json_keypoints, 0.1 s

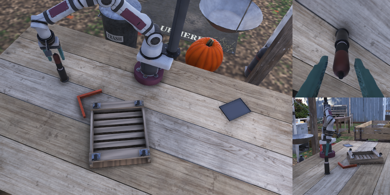R 218 -420 170, -16 -9 -98, 50 -87 0, 50. Camera 806 200 986, -54 -13 -83, -33 94 7
{"arm": {"points": [236.7, -408.8, 288.4, 200.7, -389.5, 170.4, 235.6, -449.8, 170.4]}}

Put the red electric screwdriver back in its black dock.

{"arm": {"points": [241.2, -406.6, 318.0, 205.0, -386.9, 200.0, 239.9, -447.3, 199.9]}}
